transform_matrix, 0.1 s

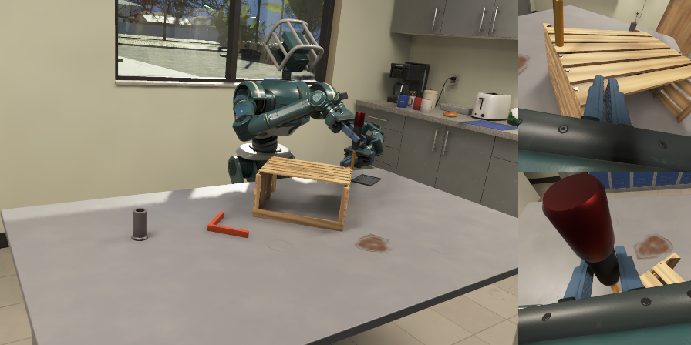R 684 -153 287, 83 24 -50, 29 -96 2, 29. L 591 -109 167, 22 -95 -20, -97 -22 -1, 6. Base. Camera 1801 -1319 589, -79 54 -28, 54 84 8
right matrix: 0.474 0.289 0.832 0.684 0.161 -0.957 0.241 -0.153 0.866 0.020 -0.500 0.287; gripper: 0.029
left matrix: 0.035 -0.975 0.221 0.591 -0.196 -0.223 -0.955 -0.109 0.980 -0.010 -0.199 0.167; gripper: 0.006
base: 0.000 0.000 0.000

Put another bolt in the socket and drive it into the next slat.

right matrix: 0.472 0.287 0.833 0.684 0.161 -0.958 0.239 -0.153 0.867 0.021 -0.498 0.288; gripper: 0.000
left matrix: 0.039 -0.975 0.220 0.591 -0.204 -0.223 -0.953 -0.109 0.978 -0.008 -0.208 0.163; gripper: 0.008
